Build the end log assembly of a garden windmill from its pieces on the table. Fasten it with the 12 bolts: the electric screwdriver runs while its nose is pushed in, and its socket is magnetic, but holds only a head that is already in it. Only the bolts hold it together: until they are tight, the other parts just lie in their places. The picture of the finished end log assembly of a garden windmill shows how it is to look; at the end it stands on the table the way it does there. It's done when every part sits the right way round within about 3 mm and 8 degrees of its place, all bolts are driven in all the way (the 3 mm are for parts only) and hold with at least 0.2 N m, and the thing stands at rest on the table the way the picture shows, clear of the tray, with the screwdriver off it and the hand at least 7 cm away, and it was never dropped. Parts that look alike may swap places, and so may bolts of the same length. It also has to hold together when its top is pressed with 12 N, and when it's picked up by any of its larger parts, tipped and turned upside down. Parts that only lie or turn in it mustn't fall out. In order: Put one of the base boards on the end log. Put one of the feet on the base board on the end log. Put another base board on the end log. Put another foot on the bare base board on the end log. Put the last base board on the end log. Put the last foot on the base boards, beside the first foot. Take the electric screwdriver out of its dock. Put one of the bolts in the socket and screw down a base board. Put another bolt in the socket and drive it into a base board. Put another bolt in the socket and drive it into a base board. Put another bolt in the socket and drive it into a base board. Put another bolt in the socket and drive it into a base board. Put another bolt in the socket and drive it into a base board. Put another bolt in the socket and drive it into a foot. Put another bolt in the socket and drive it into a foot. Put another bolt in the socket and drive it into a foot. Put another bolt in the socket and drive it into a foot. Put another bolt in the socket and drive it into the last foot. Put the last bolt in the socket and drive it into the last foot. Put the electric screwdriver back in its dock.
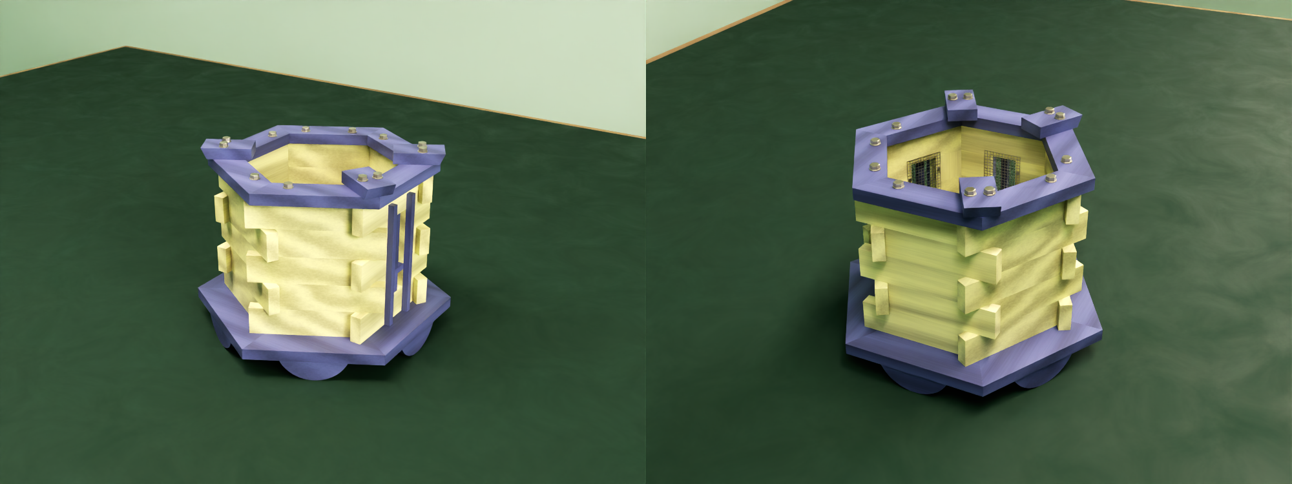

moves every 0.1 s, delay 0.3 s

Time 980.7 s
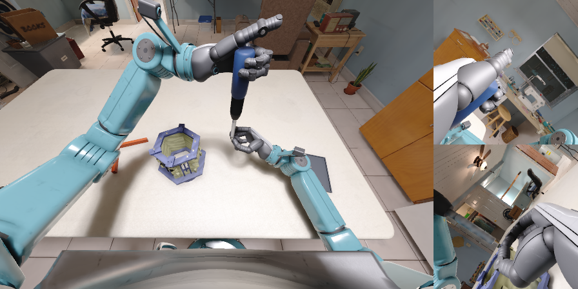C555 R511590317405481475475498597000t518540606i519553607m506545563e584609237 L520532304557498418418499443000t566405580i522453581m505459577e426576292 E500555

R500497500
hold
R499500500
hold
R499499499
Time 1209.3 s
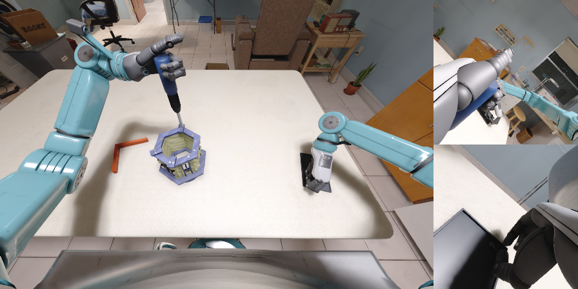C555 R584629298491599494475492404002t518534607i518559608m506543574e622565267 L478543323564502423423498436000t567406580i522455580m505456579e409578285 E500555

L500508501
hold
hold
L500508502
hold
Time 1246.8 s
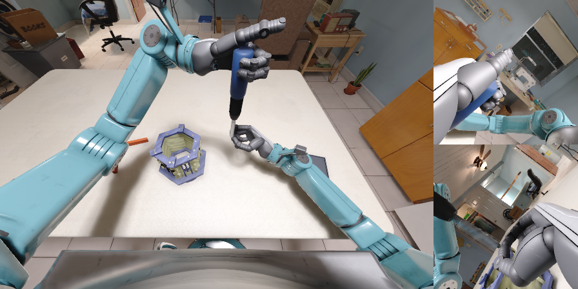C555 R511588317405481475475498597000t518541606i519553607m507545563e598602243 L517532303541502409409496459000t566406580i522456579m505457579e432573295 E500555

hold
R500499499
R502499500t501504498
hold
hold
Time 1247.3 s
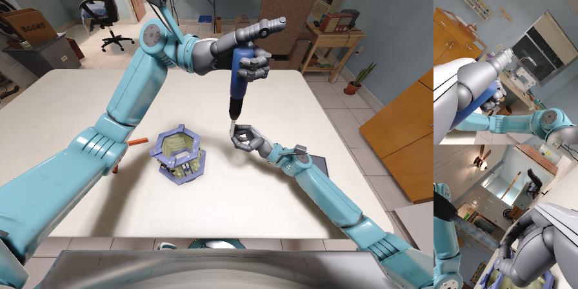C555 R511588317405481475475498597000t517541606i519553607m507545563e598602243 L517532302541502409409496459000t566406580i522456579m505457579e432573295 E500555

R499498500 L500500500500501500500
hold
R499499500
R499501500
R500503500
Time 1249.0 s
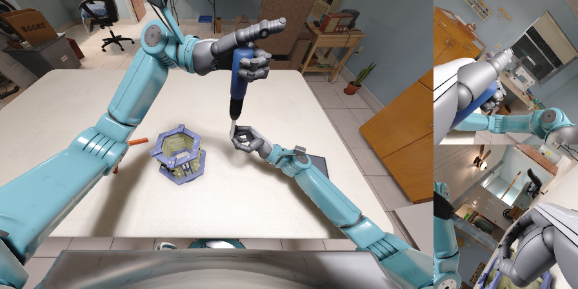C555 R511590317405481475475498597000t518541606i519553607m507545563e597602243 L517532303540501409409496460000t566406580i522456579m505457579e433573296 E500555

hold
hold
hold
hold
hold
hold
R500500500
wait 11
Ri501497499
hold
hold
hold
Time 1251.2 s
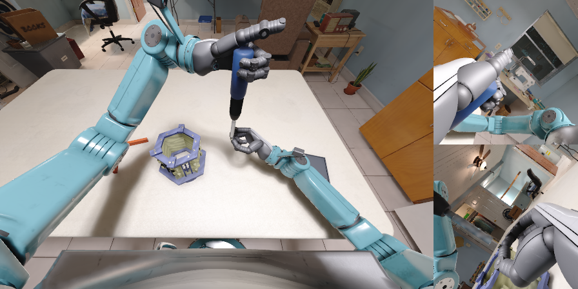C555 R511591317405481475475498597000t518541606i519553607m507545563e597603242 L517532303540501409409496460000t566406580i522456579m505457579e433573295 E500555

Ri500497498
hold
Rt501504497
hold
hold
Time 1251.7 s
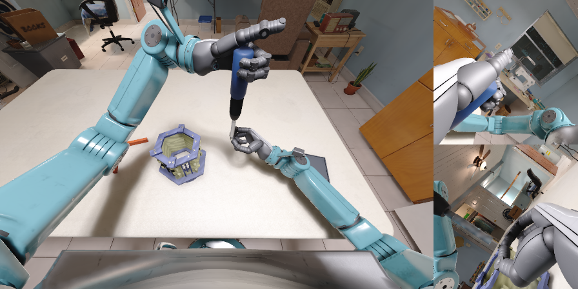C555 R511591317405481475475498597000t518541606i519553608m507545563e597603242 L517532303540501409409496460000t566406580i522456579m505457579e433573295 E500555

hold
R500498500
R500495500
R500494500
R500493500
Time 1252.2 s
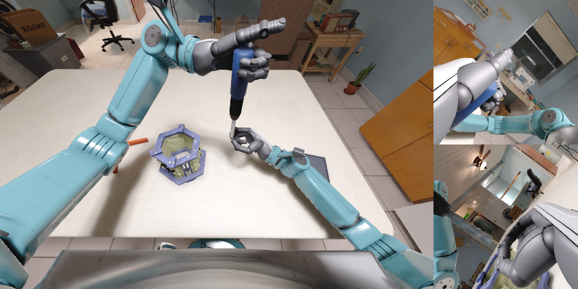C555 R511591317405481475475498597000t518541606i519553607m507545563e597603242 L517532303540501409409496460000t566406580i522456579m505457579e433573295 E500555

R500494500
R501496500
hold
R500498501
R499498500
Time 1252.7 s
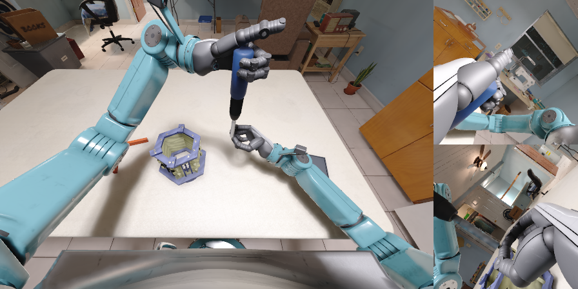C555 R511588317405481475475498597000t518541606i519553607m507545563e598602243 L517532303540501409409496460000t566406580i522456579m505457579e433573295 E500555

Rt502504498
R499499499
R500499499
hold
R501499500
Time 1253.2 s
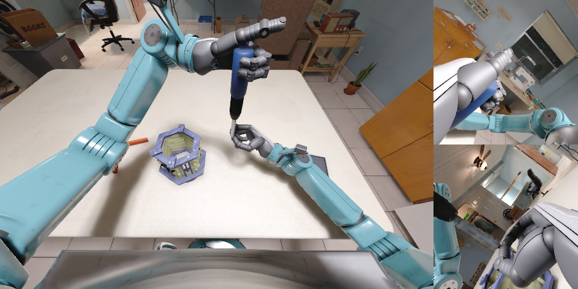C555 R511588317405481475475498597000t518541606i519553607m507545563e598602243 L517532303540502409409496460000t566406580i522456579m505457579e433573296 E500555

R501498500
R500497500
hold
hold
R500501500
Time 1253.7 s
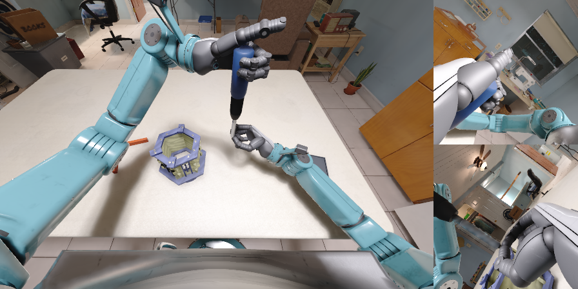C555 R511587317405480475475498597000t518541606i519553607m507545563e599602243 L517532303540502409409496460000t566406580i522456579m505457579e433573296 E500555

R500503499
R500503499
Ri500498499
hold
hold
hold
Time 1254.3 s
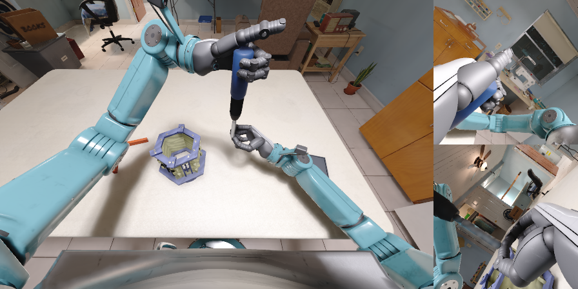C555 R511588317405480475475498597000t519541606i519553607m507545563e598602243 L517532303540502409409496460000t566405580i522456579m505457579e433573296 E500555

R500501500
R500502501
R500503501
hold
Lm500500495
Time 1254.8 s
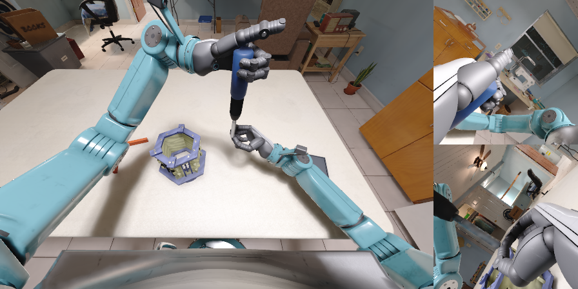C555 R511588317405481475475498597000t519541606i519553607m507545563e598602243 L517532303540501409409496460000t566405580i522456579m505457579e433573295 E500555

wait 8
Rt499504497
hold
hold
hold
hold
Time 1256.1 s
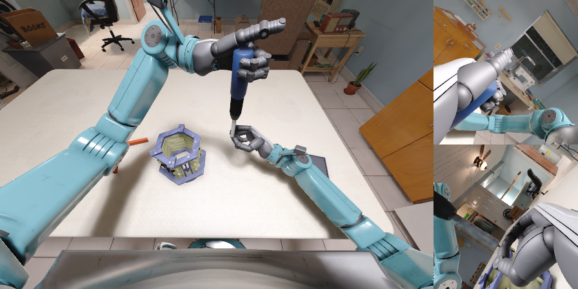C555 R511589317405481475475498597000t519541606i519553607m507545563e598602243 L517532303540501409409496460000t566405580i522456579m505457579e433573295 E500555

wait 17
R500501500t500504498
Rt500502499i500499499
Rt500499500i500501500
hold
Rt500497500i500502500
Rt500497500i500503500
Rt500497500
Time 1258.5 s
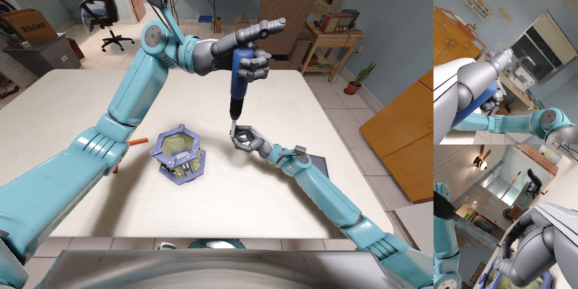C555 R511589317405481475475498597000t518540606i519554607m507545563e598602243 L517532303540501409409496460000t566405580i522456579m505457579e433573295 E500555

Ri500502500m500499505
Rt500498500i500502500m500498507
Rt500496500i499504500m500498508
Rm500500506
Rm500501505
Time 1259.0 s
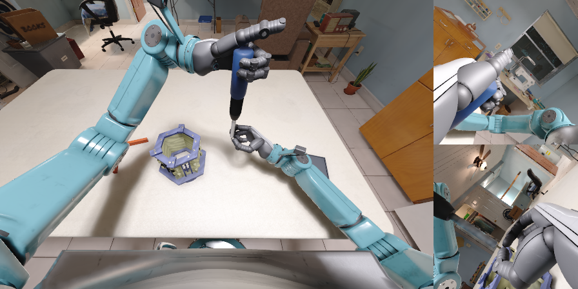C555 R511589317405481475475498597000t518537606i519557607m507543567e598602243 L517532303540501409409496460000t566405580i522456579m505457579e433573295 E500555

Rm500500502
R501501500m500501502 L500498500
R503503500 L500496500
R506505501500500499500 L496495502501499500500
R509506502500500498500 L490495505501498500500
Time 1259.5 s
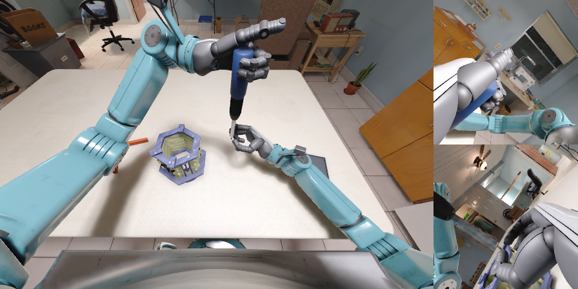C555 R511589317405481475475498597004t518533606i518561607m507543573e598602243 L517532303540501409409496460000t566405580i522456579m505457579e433573296 E500555

R517503504501500493500 L480496510501496500500
R527499507503501487500e532478507 L471497513501494500500e475498496
R538492510504501481500 L462501518500493500500
R545487511505501476500 L455504521500492500500
R548484512505501473500 L451506524501491501500
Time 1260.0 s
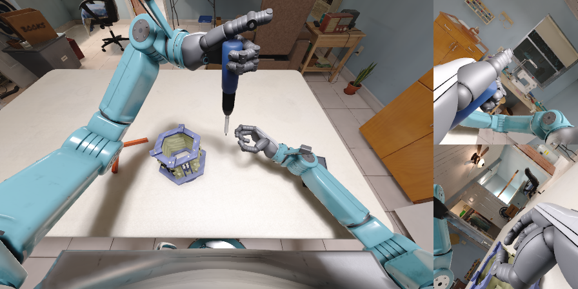C555 R519591319403491476476498597004t518533606i518561607m507544574e605598244 L509530307546502411411497454000t566405580i522456579m505457579e426572295 E500555

R549482513505501472500 L450506523501491501500
R549482514506501471500 L455507521501493501500
R549483514506501470500 L461509518501494500500
R548486513506501471500 L472510513501495500500
R548490514506501471500 L482510507
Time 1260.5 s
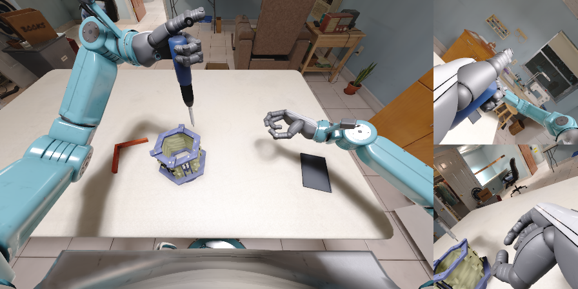C555 R544585326411540479478500597004t518533606i518561607m507544574e627570249 L485533319559502419420496441000t566406580i522456579m505457578e411573289 E500555

R549493513506501471500 L491508503500499501500
R550494513506502470500 L497506501
R549496512506502470500 L500503500
R548498512505501471500 L501500500501500500500
R546500512505501472500
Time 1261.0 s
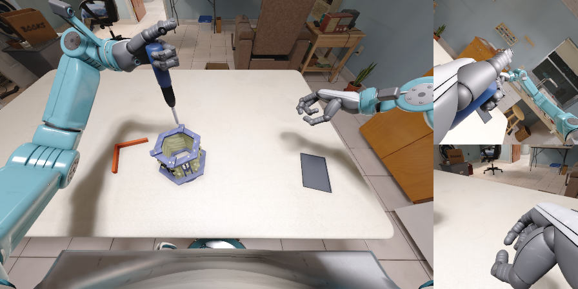C555 R572581334444582488481501598004t518533606i518561607m507544574e633553250 L476538323563502423423496437000t566405580i522456579m505457578e407574286 E500555

R543501511505501473500
R536503509505501477500 L500500499
R529505507504501482500
R519506505502500488500
R509506503501500494500 L500499500
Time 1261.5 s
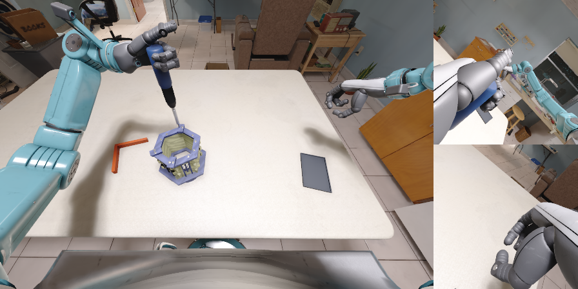C555 R595582340485599497483500599004t518533606i518561607m507544574e633550252 L476538323563502423423496437000t566405580i522456579m505457578e407574286 E500555

R503504501
hold
hold
hold
hold
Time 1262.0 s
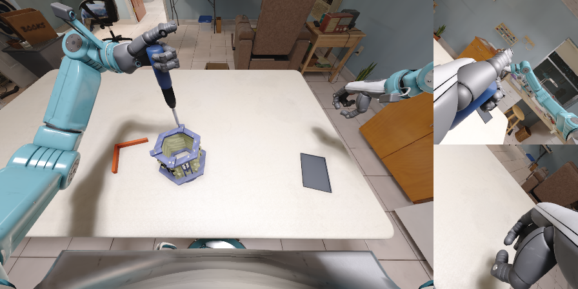C555 R603584342500600500484500599004t518533606i518561607m507544574e633550252 L476538323563502423423496437000t566405580i522456579m505457578e407574286 E500555

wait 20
L500500500
L500501500
L501502500
L501502500
L501502500
L500502500
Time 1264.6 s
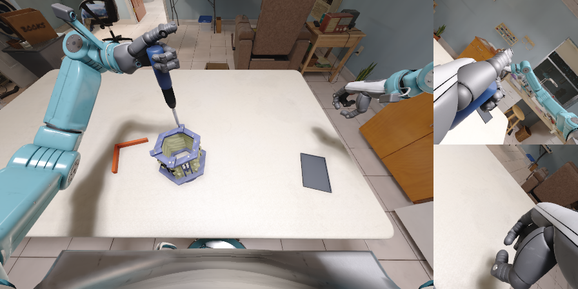C555 R603584342500600500484500599004t518533606i518561607m507544574e633550252 L476539323563502423423496437000t566405580i522456579m505457578e407575285 E500555

L500499500
hold
hold
hold
hold
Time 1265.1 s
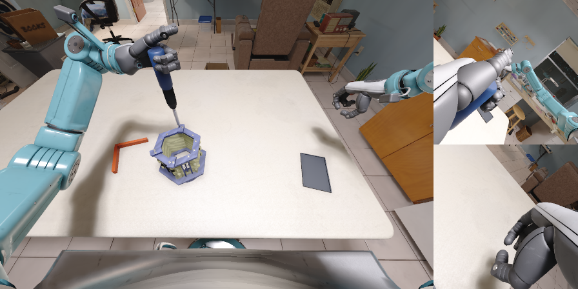C555 R603584342500600500484500599004t518533606i518561607m507544574e633550252 L476539323563502423423496437000t566405580i522456579m505457578e407575286 E500555

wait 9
L499500499
L499501499
hold
hold
L500501499
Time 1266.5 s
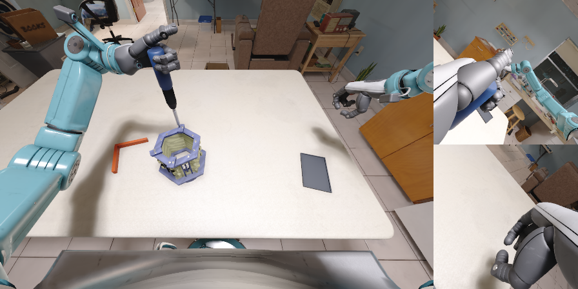C555 R603584342500600500484500599004t518533606i518561607m507544574e633550252 L476539323563502423423496437000t566406580i522456579m505457578e407575285 E500555

L501501499
L501500500
L501500502
hold
L500500502
L499500501
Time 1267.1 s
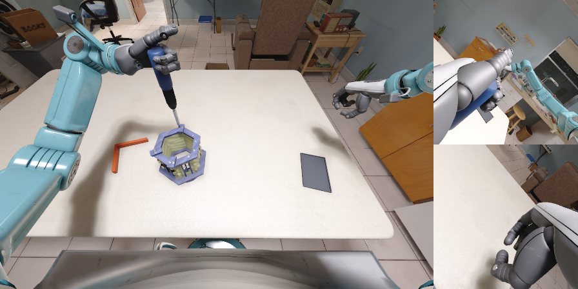C555 R603584342500600500484500599004t518533606i518561607m507544574e633550252 L476539323563502423423496437000t566406580i522456579m505457578e407575286 E500555

L498499500
L498499499
L499500498
L501499498
L502499498
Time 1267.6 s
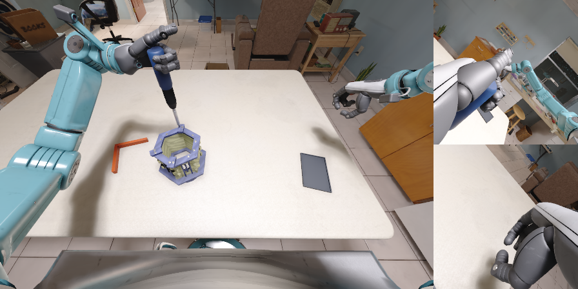C555 R603584342500600500484500599004t518533606i518561607m507544574e633550252 L476539323563502423423496437000t566405580i522456579m505457579e407575285 E500555

L502499499
L502500501
L501500502
L500501502
L499500500
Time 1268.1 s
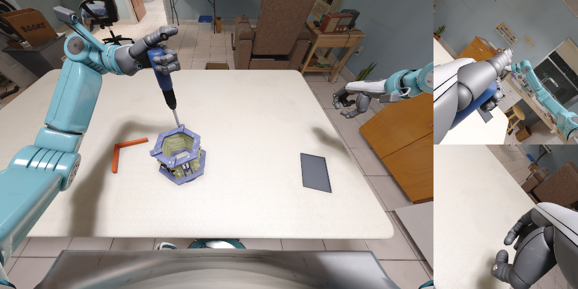C555 R603584342500600500484500599004t518533606i518561607m507544574e633550252 L477539322563502423423496437000t566405580i522456579m505457578e407575285 E500555

L499500499
L499500499
hold
L500500500
L500501500
